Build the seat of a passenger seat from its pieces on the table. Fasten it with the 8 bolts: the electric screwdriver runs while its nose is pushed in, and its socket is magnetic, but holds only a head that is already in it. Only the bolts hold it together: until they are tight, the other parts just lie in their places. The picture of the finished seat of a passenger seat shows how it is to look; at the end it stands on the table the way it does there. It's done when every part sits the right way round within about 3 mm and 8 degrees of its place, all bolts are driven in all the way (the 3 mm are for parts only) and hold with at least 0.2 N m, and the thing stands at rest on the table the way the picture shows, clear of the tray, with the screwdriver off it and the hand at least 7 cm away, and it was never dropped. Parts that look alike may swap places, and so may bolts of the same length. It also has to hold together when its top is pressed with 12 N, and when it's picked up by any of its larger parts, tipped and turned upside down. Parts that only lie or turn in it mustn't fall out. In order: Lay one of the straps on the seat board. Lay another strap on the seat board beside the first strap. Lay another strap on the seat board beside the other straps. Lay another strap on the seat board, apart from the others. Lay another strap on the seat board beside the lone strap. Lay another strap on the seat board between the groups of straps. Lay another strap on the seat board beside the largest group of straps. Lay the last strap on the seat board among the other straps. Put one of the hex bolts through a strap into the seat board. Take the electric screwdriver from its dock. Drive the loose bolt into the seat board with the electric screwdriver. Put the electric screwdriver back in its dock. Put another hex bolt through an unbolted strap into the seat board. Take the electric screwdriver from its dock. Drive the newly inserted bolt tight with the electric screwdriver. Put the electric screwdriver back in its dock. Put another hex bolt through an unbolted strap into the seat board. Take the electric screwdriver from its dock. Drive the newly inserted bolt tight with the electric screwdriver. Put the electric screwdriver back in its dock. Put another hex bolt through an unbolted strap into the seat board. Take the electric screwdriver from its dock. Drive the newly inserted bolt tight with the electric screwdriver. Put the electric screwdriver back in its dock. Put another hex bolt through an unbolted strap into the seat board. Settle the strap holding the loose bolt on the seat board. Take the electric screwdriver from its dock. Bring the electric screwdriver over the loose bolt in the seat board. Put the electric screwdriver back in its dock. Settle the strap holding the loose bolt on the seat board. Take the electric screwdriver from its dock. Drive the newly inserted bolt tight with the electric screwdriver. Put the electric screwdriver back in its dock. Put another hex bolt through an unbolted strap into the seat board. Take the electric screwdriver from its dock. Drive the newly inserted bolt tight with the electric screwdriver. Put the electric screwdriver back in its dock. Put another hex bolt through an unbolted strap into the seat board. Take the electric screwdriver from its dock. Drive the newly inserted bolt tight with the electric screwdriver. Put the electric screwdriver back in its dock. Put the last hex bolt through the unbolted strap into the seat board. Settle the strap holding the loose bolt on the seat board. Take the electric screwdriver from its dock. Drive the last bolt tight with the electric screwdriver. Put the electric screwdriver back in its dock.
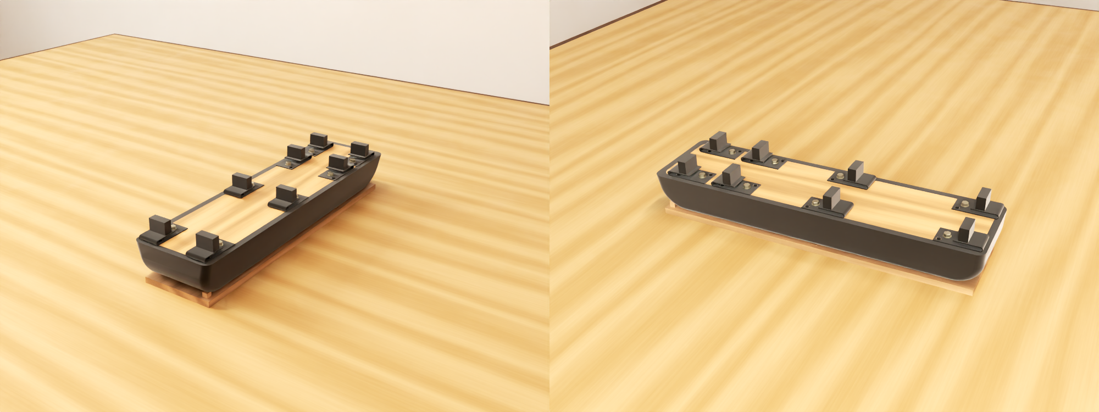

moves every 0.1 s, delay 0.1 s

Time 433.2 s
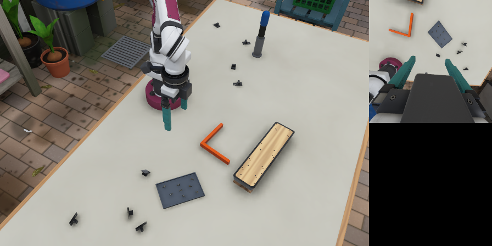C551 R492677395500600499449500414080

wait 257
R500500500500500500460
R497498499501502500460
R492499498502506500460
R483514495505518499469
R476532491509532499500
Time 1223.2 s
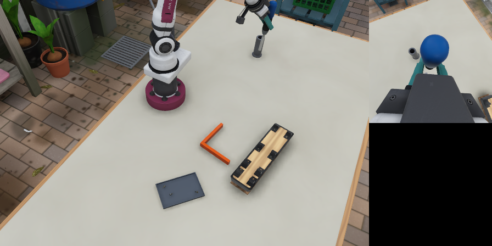C551 R585691524554580525539502408029

R492500448499525503500
R491499447498525503500
R490499447498526503500
R489499447499526503500
R489499447499526502500
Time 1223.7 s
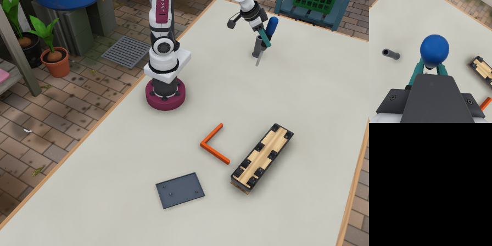C551 R580691495555583498493503400029

R489498446498526502500
R487498446498526502500
R486499448498526502500
R486500450498526501500
R486501451498526501500
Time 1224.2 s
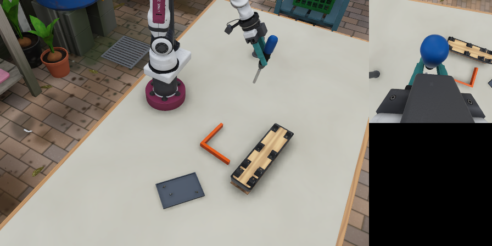C551 R572691464544585470443501418029

R485502452498526501500
R483504452498527501500
R482504452498527500500
R482504451497526500500
R482503450497527501500
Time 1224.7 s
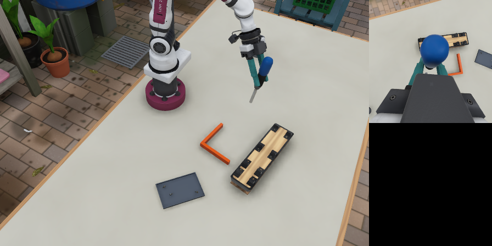C551 R563693441526584453413499450029

R482502450497527500500
R481501452496527500500
R482500453496527500500
R483500453496527500500
R484504453495526500500
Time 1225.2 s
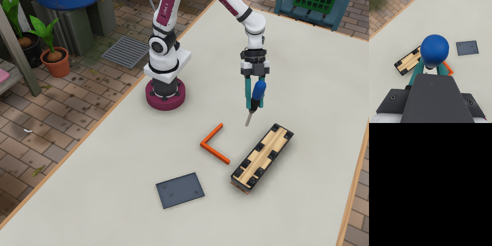C551 R553693414499582442400498499029

R484507453495525500500
R484509454495524500500
R484510458495521500500
R488510468496516500500
R493510479497511500500
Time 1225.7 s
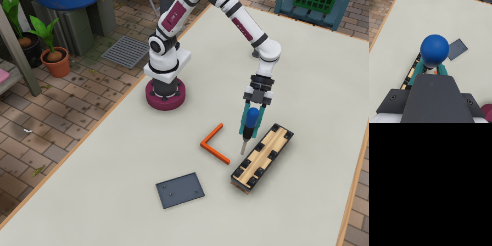C551 R544699390473577442409500541029

R497509489498506500500
R499507495
hold
R500501500
hold
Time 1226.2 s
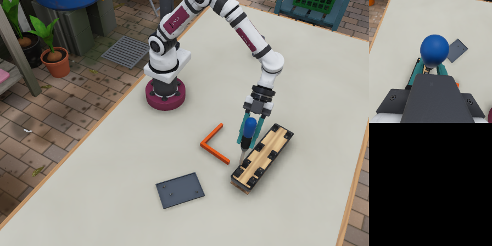C551 R544702388471576442410500544029

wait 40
R500500500
R501503500
R501505500
R501505500
R501505500
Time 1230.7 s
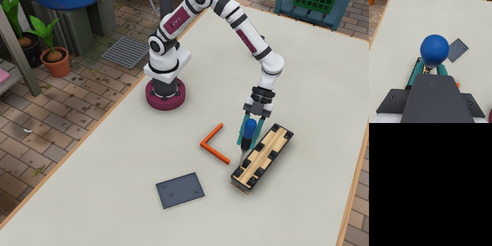C551 R544703388471576442410500544029

R502504500
R502504500
R501504500
R501504499
R501504499
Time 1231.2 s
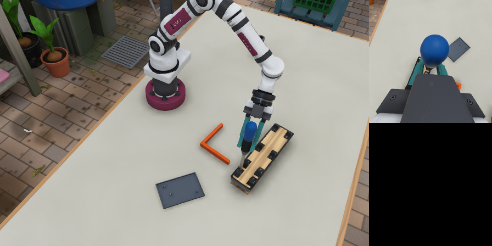C551 R545706388471576442410500544029

R501503500
R501502500
R500502500
hold
R500501500
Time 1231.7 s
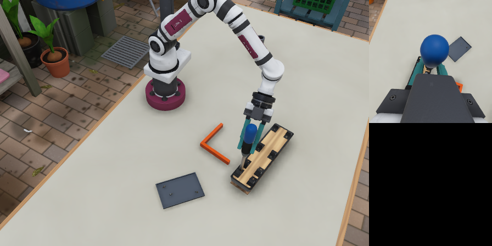C551 R545708387471576442410500544029

hold
R500501500
hold
R500500501
R500500501
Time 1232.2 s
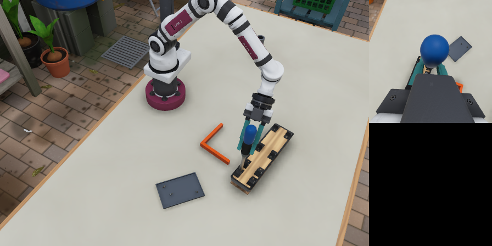C551 R545709387471576442410500544029

R501501500
hold
R500501500
R500502499
hold
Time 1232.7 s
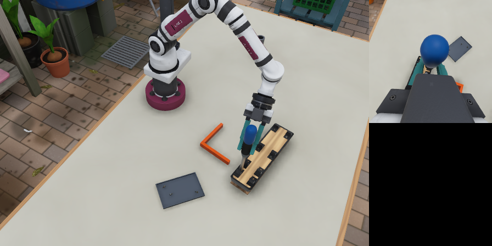C551 R545709387471576441410500544029

R500502500501501500500
R500503500
hold
R500502501
R500503501
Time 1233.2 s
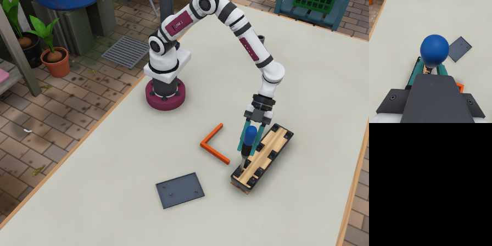C551 R545709387470575441411500545029

hold
R499503501
R500504501
R500504501
R500504501
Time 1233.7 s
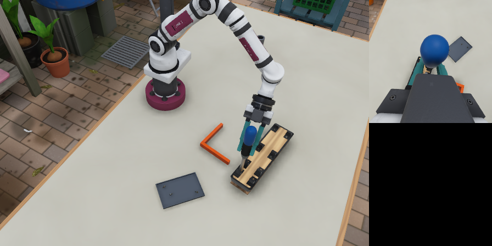C551 R545710387470575441411500545029

R499504501
hold
R499504501
hold
hold
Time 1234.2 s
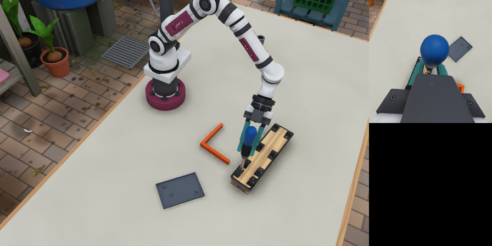C551 R545710387471575441411500545029

hold
hold
R500504501
hold
hold
R499505502
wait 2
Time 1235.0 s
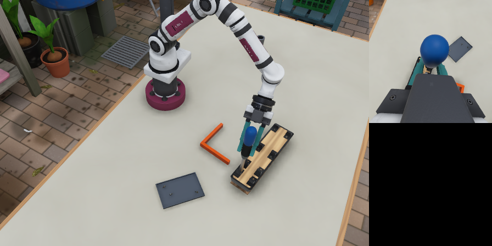C551 R545710387470575441411500545029

hold
hold
hold
hold
R500506501
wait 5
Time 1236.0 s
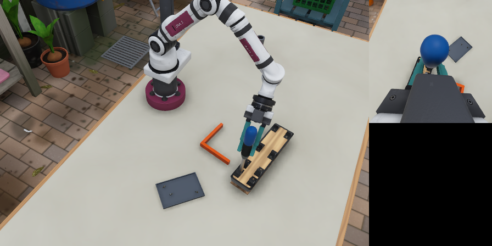C551 R545710387470575441411500545029

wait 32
R499504501
R499503501
R499501501
R499500501
R499500500
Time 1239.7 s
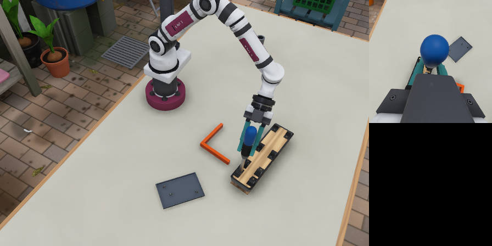C551 R545710387471575441411500545029

R499500500
hold
R500500501
hold
R500500501
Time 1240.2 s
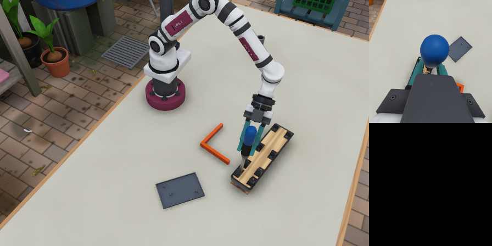C551 R545709387471576442411500545029

hold
R500499501
hold
hold
R501498501
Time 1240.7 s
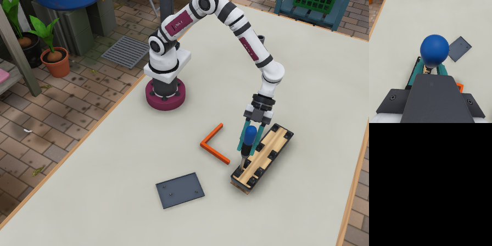C551 R545709387470576442411500545029

hold
R501497500
R500496499
hold
hold
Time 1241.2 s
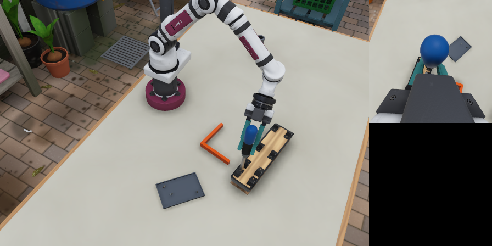C551 R545708387471576442411500545029

hold
hold
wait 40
R500496500
R500492500
R498488494502500500500
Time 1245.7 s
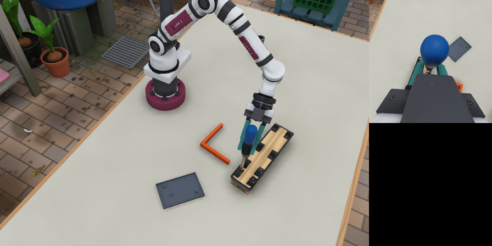C551 R545707387471576442411500545029

R495486484506500499500
R494490480510500498500
R495497482512500498500
R496501488511500498500
R498502495509499498500
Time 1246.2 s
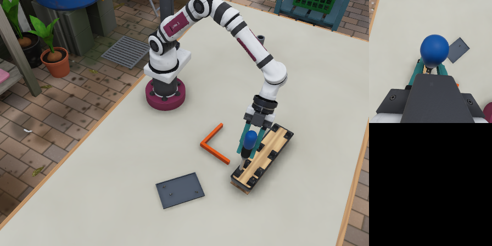C551 R543703379473586456411495545029

R499502499505499498500
R499500500502500499500
hold
R500499500
hold
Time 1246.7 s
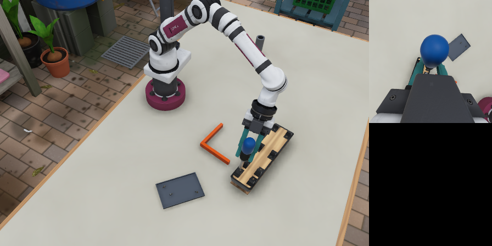C551 R542704378475589462410494544029

hold
hold
hold
hold
hold
R500499500501500500500
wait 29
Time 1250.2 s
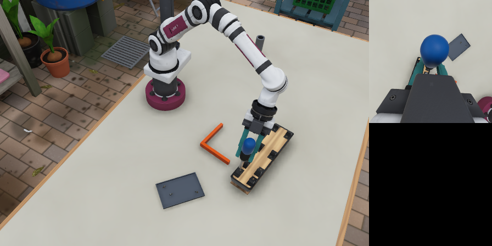C551 R542704378475590463410493544029

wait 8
R500498500
R500494501
R501489505500499500500
R506486521500495500500
R512485537500491499500
R515487545501485499500
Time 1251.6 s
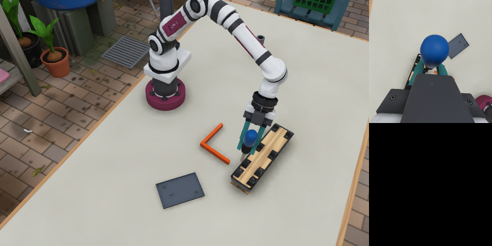C551 R545699387479589460407494537029

R517490547503480499500
R519491547503478498500
R520490548503477498500
R520492548503476499500
R521495547502475499500
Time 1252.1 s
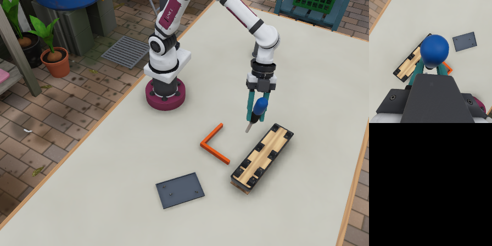C551 R556694412498591458400496496029

R522495547502475498500
R521495547502475498500
R519496548502475498500
R517497549502476498500
R515496549502476498500
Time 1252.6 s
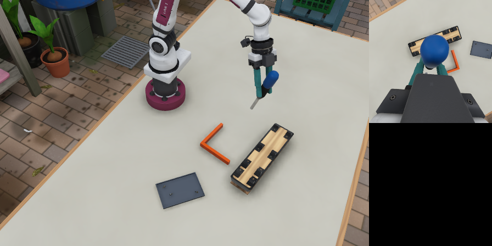C551 R567692438520591464413500451029

R515494549502475498500
R514494550501475497500
R513495551501476497500
R512496552501476498500
R513495552501476498500
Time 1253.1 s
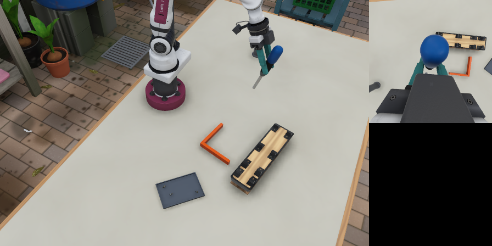C551 R575689468538590479447502416029

R514494550501476497500
R514494549502476496500
R513495550501476496500
R512495551501476496500
R511496551501475496500
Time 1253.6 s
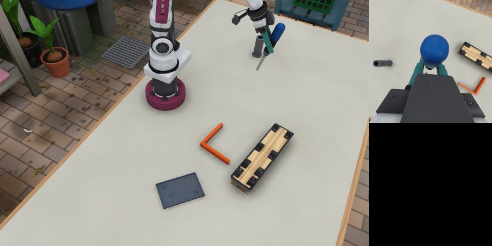C551 R583686495549587498488505401029

R509497552501475496500
R507498553501476496500
R506499554501476496500
R506499554502476495500
R506498552502476495500
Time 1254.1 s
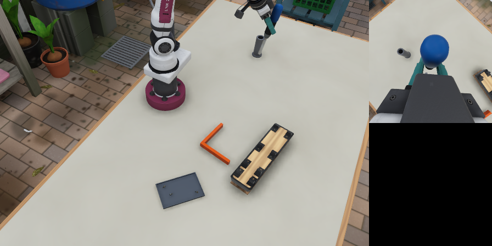C551 R587686520551584519529504404029

R506499552502476495500
R506501552502477494500
R505502552502477494500
R504504552502479495500
R505511549502484495500
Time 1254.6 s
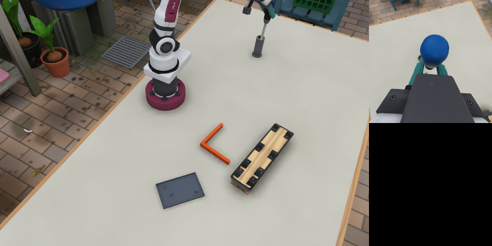C551 R591688551545578542568501426029

R506519543502489496500
R504531527501494498500
R500540510
R500540501
R501537499
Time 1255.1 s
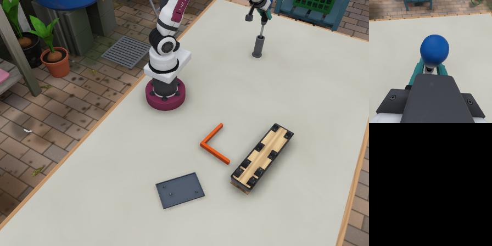C551 R592705561544576547573499432029

R500532499
R499527499500500500500
R499520498
R499514497
R499509498
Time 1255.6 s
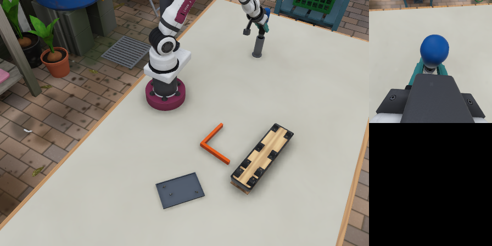C551 R592718561544576547573500432029

R500506499
hold
hold
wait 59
R500500501501500500526
hold
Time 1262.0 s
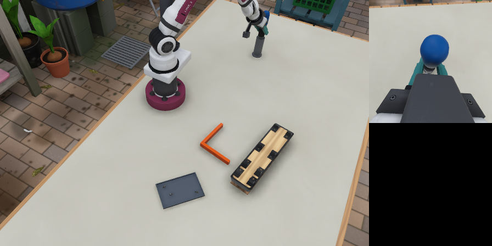C551 R592720560544576547573499432029

hold
hold
hold
R500500500
R498499498
R492495492
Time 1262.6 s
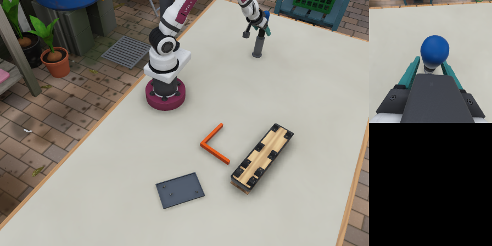C551 R592720560544576547573500432055

R485491483
R476487473
R473487464500501501500
R480492457500505503500
R486498453500510505472
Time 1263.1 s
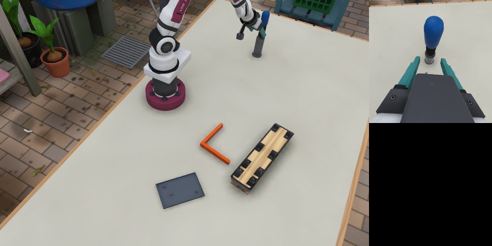C551 R581713544545576546571501429055

R488504451500516508500
R489507451501521510500
R490508452501524510500
R490508453501525510500
R489508451502526510500
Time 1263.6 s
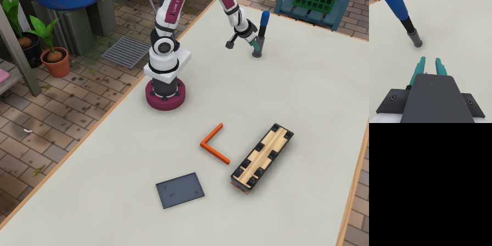C551 R575716520547582533543512410027

R489507450503527510500
R489506451503528510500
R489506451502529510500
R490506450502529510500
R491506448503529509500
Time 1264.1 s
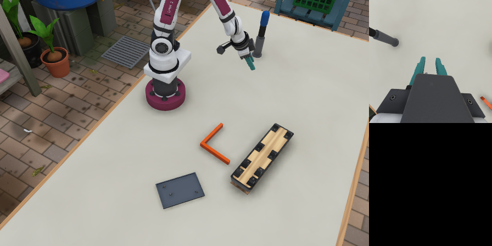C551 R569718494544588516491522403027

R491507448503530509500
R490509448503530509500
R489509447503530508500
R488509447504530508500
R487508449504531508500
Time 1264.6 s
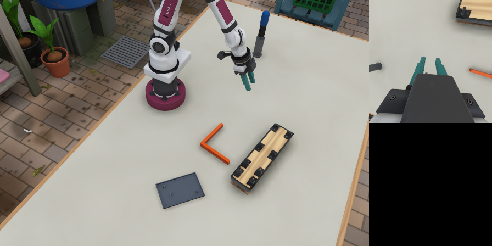C551 R562722463533594502434525429027

R486508451503531508500
R487508452503530507500
R488508452503530507500
R488508452503531507500
R488507451503531507500
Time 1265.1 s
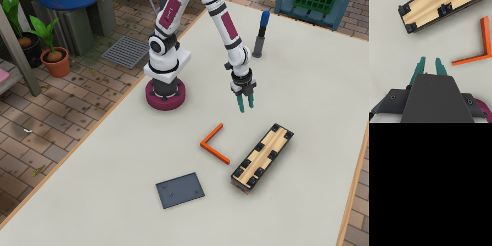C551 R556725440521598496406519472027

R489505449503530506500
R489505449502529506500
R489506449502529506500
R490507450503529505500
R491508451502527505500
